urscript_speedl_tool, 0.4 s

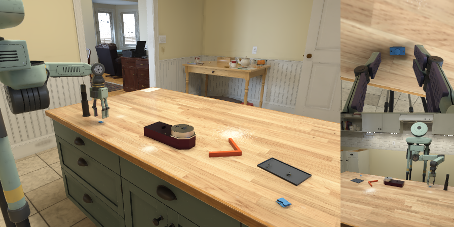R -391 410 1222, -2 100 -4, 90 0 -44, 56. Base. Camera 1222, 0 32 95, 100 1 0

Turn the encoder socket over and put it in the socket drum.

speedl(in_tool([0.003, 0.001, 0.014, 0.00, 0.00, 0.00]), a=5)
rq_move(166)
set_base([0.000, 0.000, 0.000])
